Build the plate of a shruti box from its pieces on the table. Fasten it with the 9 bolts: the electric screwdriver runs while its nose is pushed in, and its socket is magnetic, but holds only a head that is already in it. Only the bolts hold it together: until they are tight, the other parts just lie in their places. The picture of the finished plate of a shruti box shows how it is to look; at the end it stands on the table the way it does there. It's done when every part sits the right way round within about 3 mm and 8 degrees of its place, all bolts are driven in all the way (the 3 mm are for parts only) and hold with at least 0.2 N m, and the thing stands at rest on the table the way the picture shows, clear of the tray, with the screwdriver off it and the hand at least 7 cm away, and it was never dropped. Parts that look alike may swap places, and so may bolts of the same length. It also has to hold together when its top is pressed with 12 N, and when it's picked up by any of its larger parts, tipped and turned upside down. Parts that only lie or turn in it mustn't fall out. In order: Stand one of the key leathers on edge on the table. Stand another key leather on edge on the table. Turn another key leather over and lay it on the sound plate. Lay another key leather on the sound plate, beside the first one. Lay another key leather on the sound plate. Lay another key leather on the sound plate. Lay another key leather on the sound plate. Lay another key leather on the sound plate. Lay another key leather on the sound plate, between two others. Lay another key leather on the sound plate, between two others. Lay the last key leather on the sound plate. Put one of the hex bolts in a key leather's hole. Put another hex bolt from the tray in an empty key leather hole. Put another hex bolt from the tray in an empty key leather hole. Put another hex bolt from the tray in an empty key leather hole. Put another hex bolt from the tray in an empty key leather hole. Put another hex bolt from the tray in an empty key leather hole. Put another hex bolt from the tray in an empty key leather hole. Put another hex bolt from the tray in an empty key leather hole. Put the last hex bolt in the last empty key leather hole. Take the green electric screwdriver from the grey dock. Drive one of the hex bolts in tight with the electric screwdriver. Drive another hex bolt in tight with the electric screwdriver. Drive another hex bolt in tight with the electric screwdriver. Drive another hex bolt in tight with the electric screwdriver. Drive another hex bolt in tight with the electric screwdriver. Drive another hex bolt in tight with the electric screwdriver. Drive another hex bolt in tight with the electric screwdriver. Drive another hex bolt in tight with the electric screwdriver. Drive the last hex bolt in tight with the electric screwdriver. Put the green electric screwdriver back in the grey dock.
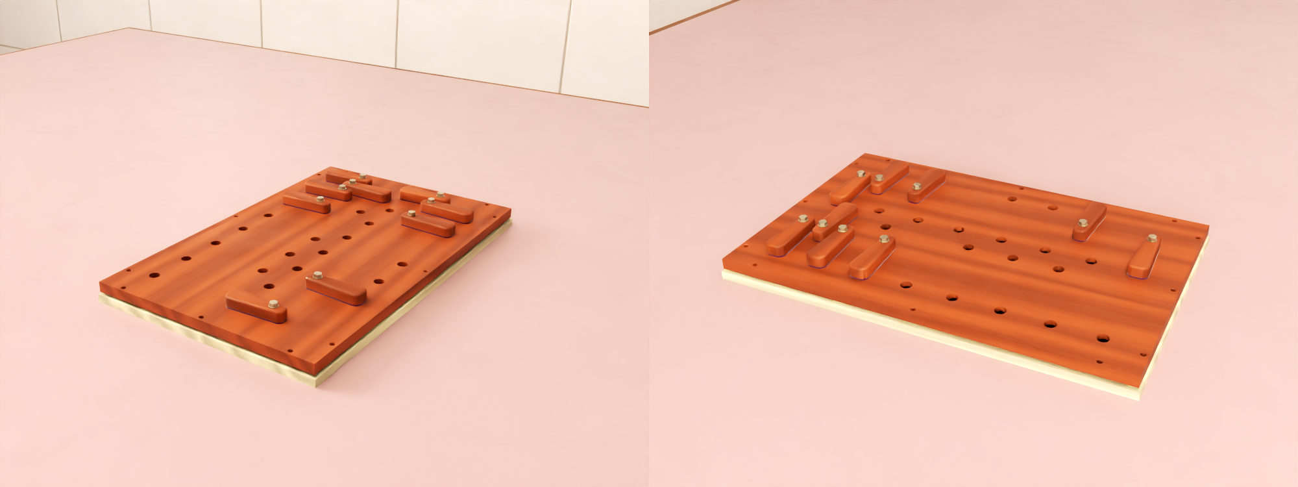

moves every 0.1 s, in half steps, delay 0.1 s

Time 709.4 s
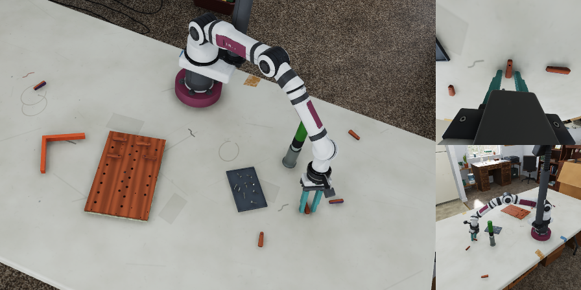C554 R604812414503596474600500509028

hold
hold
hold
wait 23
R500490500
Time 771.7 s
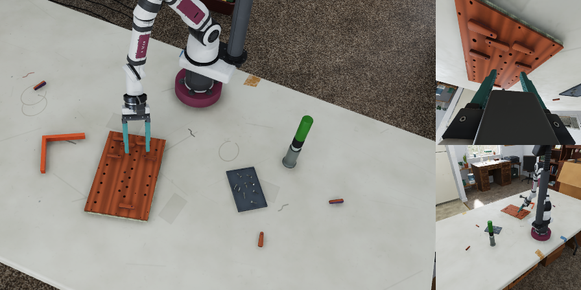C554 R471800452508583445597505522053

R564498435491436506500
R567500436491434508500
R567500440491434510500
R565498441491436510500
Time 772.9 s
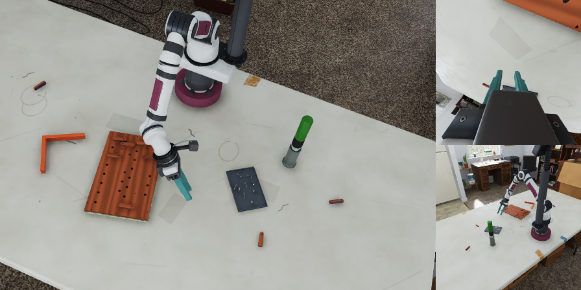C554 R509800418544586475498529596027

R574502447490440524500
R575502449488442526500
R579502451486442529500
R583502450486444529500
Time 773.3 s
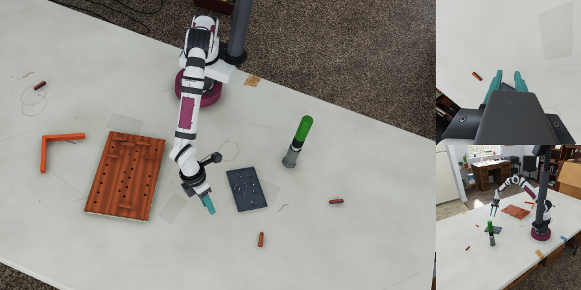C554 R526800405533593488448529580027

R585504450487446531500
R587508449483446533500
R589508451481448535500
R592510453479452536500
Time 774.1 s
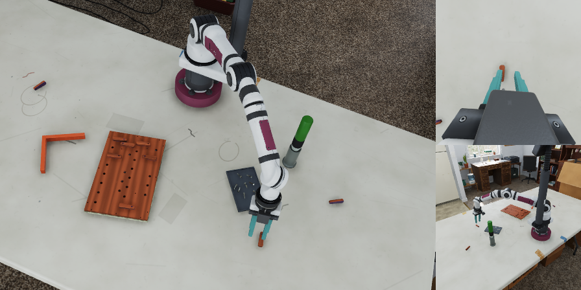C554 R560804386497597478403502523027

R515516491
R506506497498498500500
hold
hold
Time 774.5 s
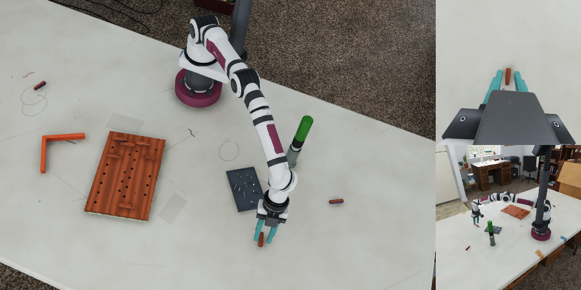C554 R563806385495597475402500519027

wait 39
R500502500
R500508500
R500514500
R500518500
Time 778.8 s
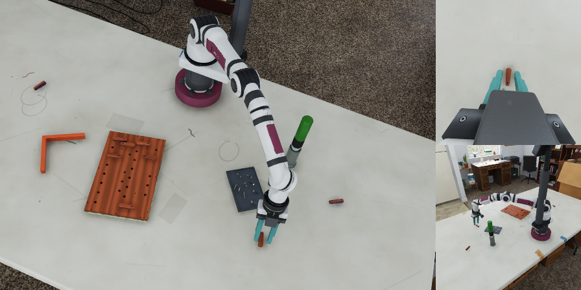C554 R563807385495597475402500519027

R500516500
R500514500
R500512500
R498508500
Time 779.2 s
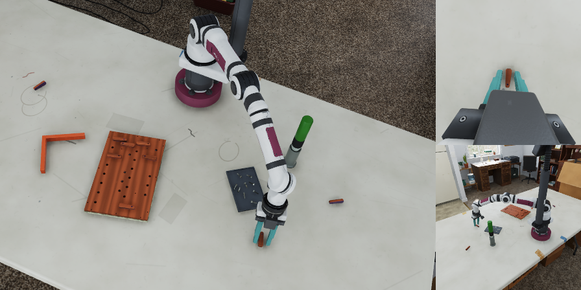C554 R563810385495597475402500519027

R498506500
hold
hold
R500500500500500500473
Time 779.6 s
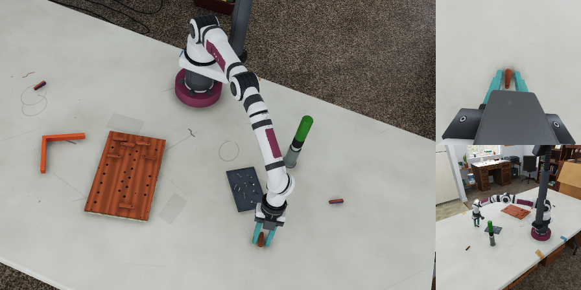C554 R563812385495597475402500519027

hold
hold
hold
hold
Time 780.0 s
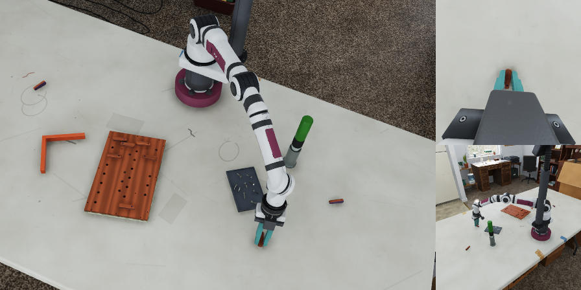C554 R563812385495597475402500519014

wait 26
R500496500
R500484500
R490472504500502500500
R468466513502510500500
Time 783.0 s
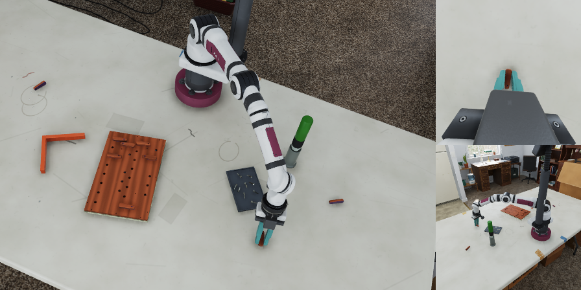C554 R563810385495597475402500519014

R445466521502518498500
R422472533504524497500
R407478539506530499500
R404484544506532499500
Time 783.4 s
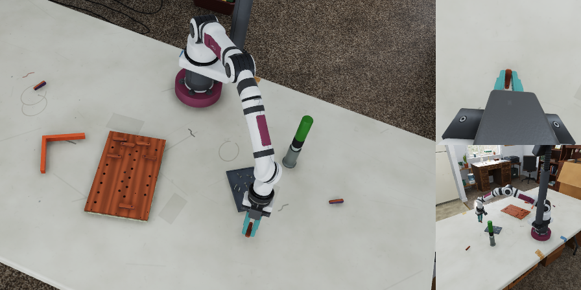C554 R550803390494597476405502532014

R404490546506532499500
R404492548506532499500
R405494550506532499500
R405494554504534501500
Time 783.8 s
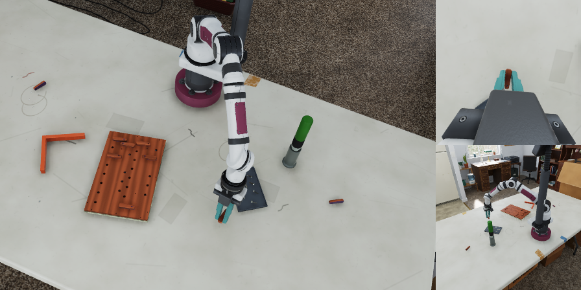C554 R530801400491598481415503552013

R407496554504534501500
R408496556504534501500
R408498556504532501500
R408498558504532501500
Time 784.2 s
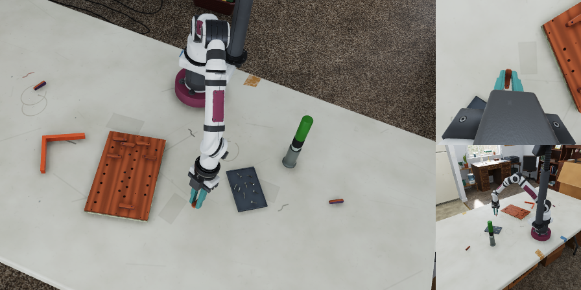C554 R511800411488598485430502571013

R410496559504534501500
R413496563505534503500
R413498563503534504500
R413498565503534504500
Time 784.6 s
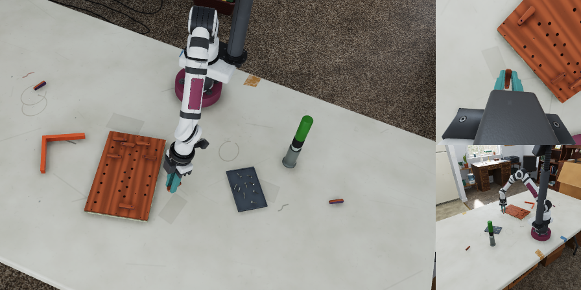C554 R492799424485598490448500585013

R413498565503534504500
R416498566503534506500
R418500566501536506500
R420500568501536506500
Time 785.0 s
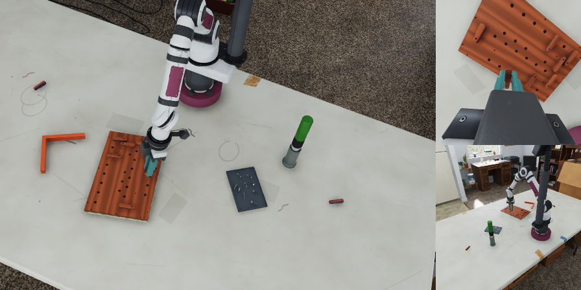C554 R475799438481598495470499595013

R420500570501536504500
R421504574501536506500
R423508573501534506500
R428514568501532506500
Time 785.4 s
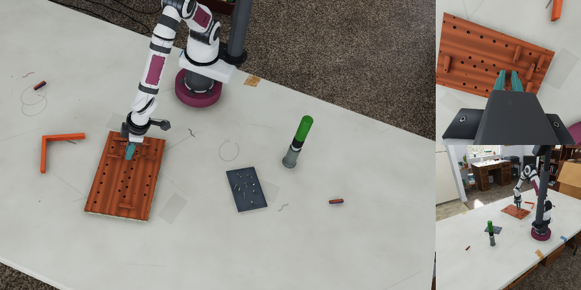C554 R459800453478598499495500600013

R440520556499528506500
R462524539501520506500
R479522520501510504500
hold
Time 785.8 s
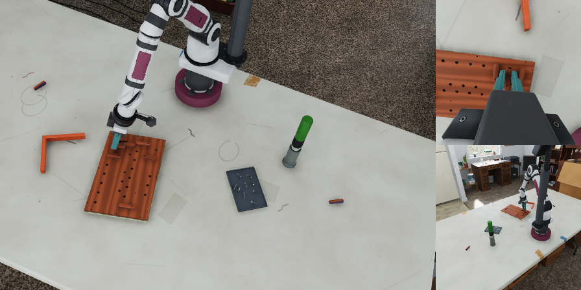C554 R448804463475597503512500599013

R496504501
hold
hold
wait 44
R500504500
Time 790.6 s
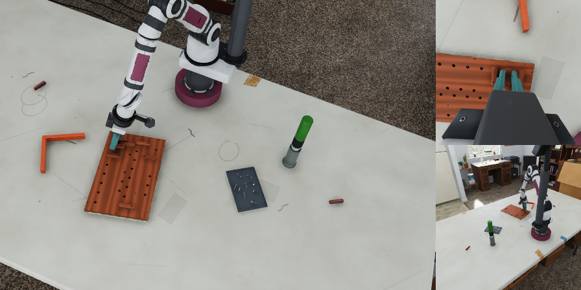C554 R448805463475597503513500599013

R500510500
R500512500
R500508500
R500506500
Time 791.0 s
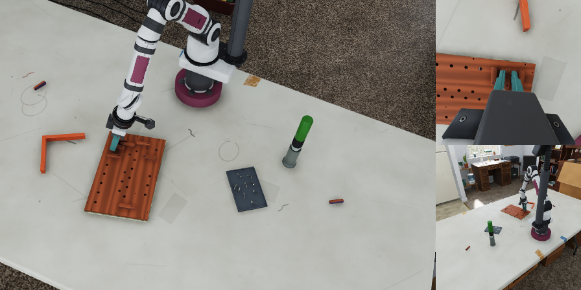C554 R448807463475597503513500599013

hold
R500502500
R500502500
hold
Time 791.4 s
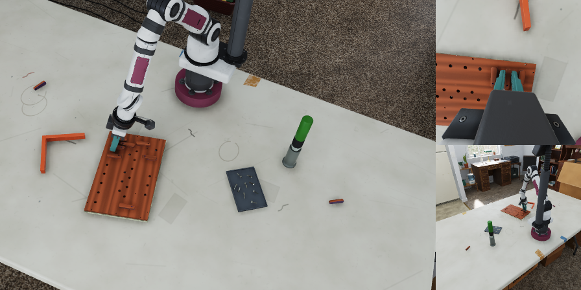C554 R448808463475597503513500599013

R500502500500502502515
R500502500500502500507
R500502500500500500500
R500500500
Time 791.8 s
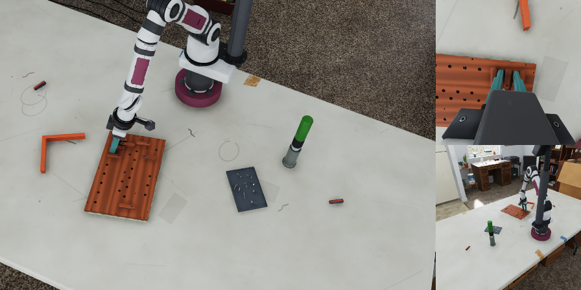C554 R448808463475597503514500599020

hold
hold
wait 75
R500496500
R500482500
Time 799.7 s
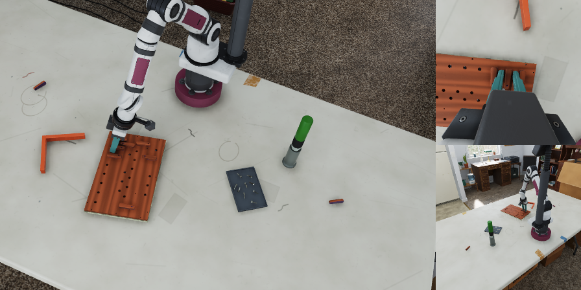C554 R448808463474597503513500599020

R500464500
R502438498
R503418495500498500500
R506404487500496498500
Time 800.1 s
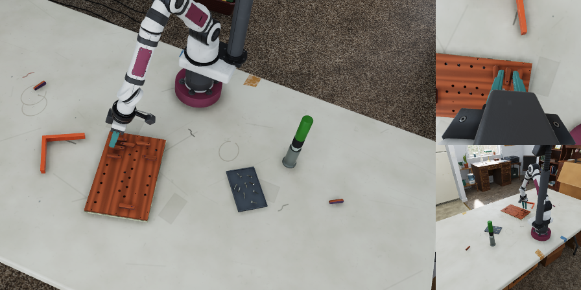C554 R448798463474597503513501599020

R511400480502492498500
R517400469502488498500
R523406458500486498500
R532414446499482496500
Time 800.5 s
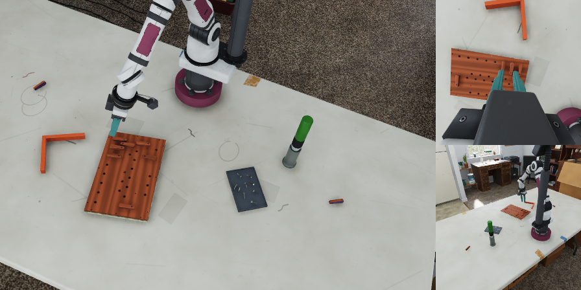C554 R451777458475597501506501600020

R538424435499476494500
R547438429499474494500
R557450426499472496538
R564462423499470496500
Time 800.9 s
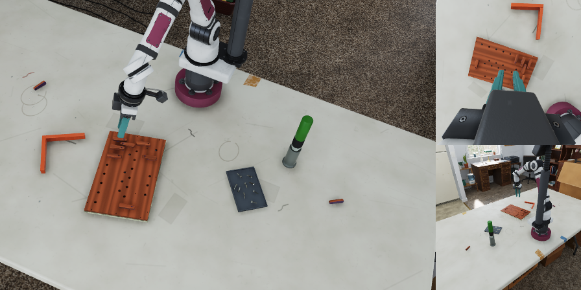C554 R459762445478598497490501599020

R571470424497468494500
R577478427495468495500
R581484428495470497500
R586490431495470497500
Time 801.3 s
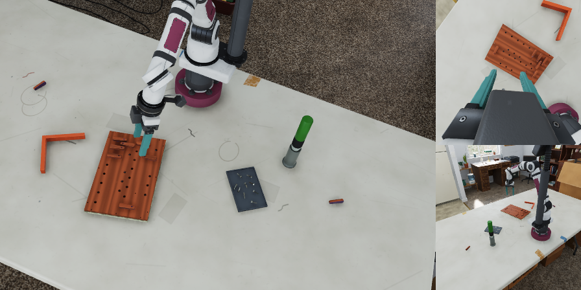C554 R474756429482598491468503595058

R591492437495468497500
R594494440494468499500
R595498446494470499500
R595500450493470497500
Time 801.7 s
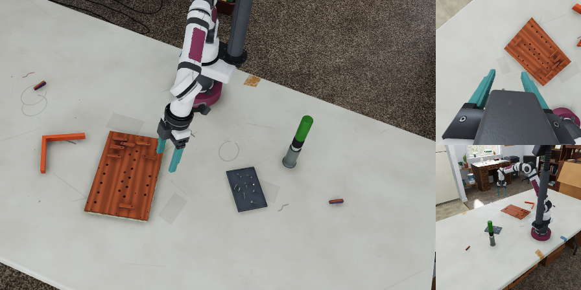C554 R493755416485598485448505585058

R598500456493472497500
R603502459494472499500
R606502465494470501500
R606502468494470501500
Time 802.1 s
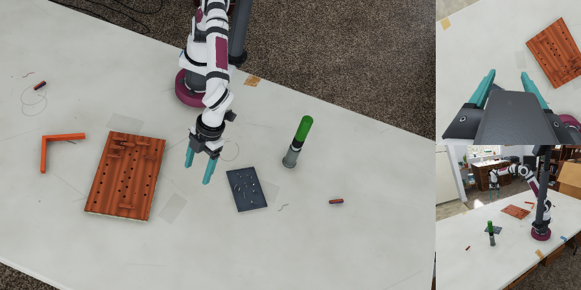C554 R511755408488597480434508575058

R607500474494472499500
R608502480494474499500
R611504486494474501500
R612504490494474501500
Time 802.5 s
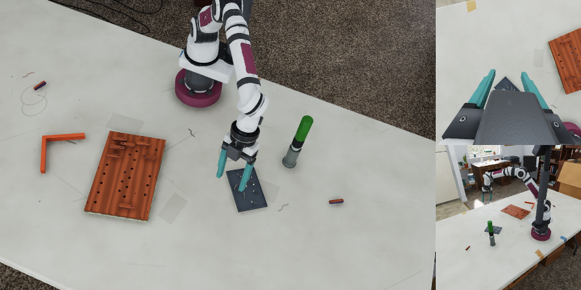C554 R536755402492596474419509558058

R610506494494472501500
R609508498492472501500
R610510502492474501500
R608512507492476503500
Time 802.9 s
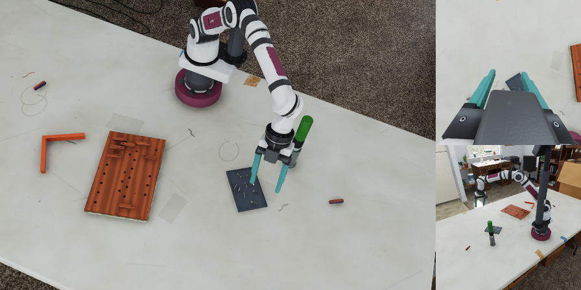C554 R559756401495595468409509541058

R607514513492476503500
R608518517492476503500
R606522519494476503500
R605526523494476503500
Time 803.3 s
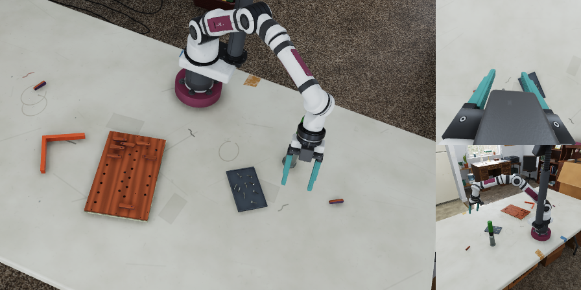C554 R581759404498593463403508525058

R604532530492476503500
R601538532492478503500
R595544533492478503500
R589554536494480503500
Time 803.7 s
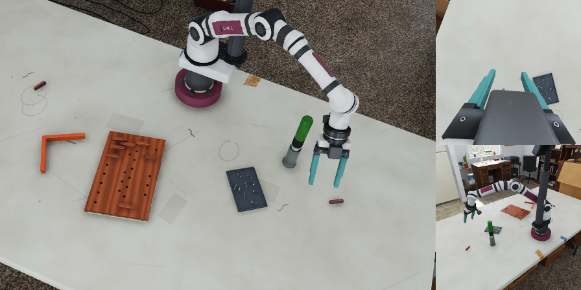C554 R599764409501591459401505510058

R583564537494482503500
R575572534494482503500
R564580532494484503500
R553590528496488501500
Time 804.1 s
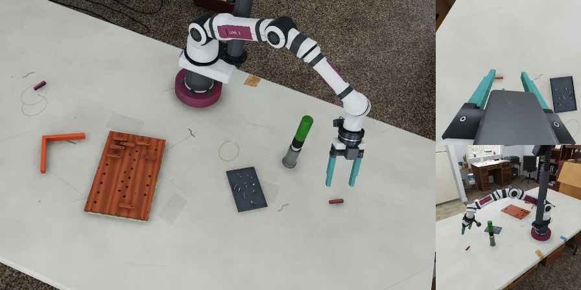C554 R618779417503589456400502496058

R540596524496490501500
R527592516
R516584510498496500500
R509568507
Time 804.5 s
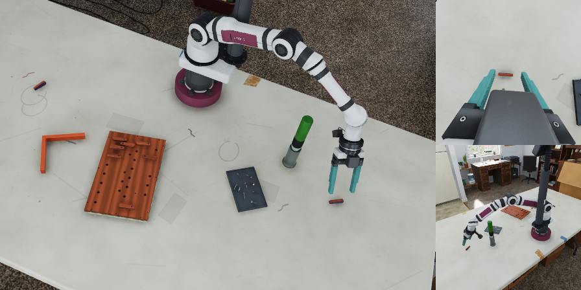C554 R626797422505589454400500490058

R505552505
R502528502
hold
hold
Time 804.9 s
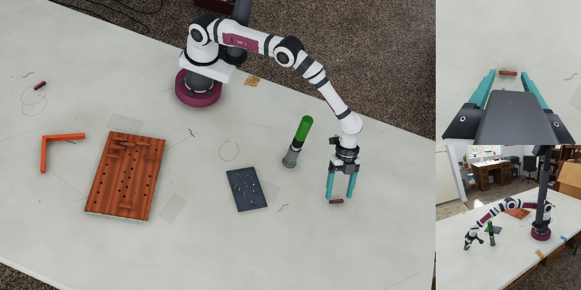C554 R627806422505588453401500489058

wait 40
R500502500
R500510500
R500516500
R500520500
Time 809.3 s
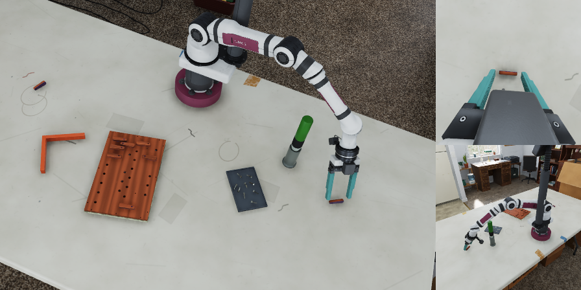C554 R627807422505588453401500489058

R500518498
R500514498
R500512500
R500508502
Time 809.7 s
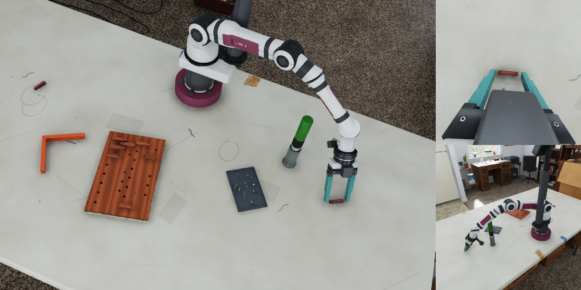C554 R627811422505588453401500489058

R502504500
hold
R500502500
hold
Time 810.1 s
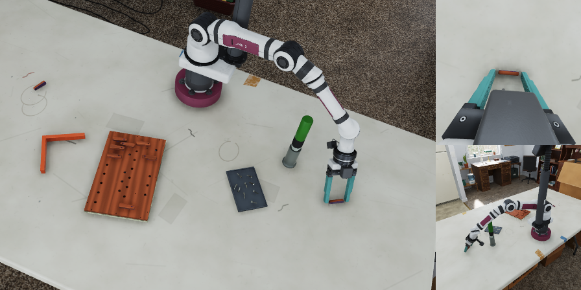C554 R627812422505588453401500489058

R500502500500500500460
R500502500500500500460
R500502500500500500460
R500502500500500500460
R500502500500500500490
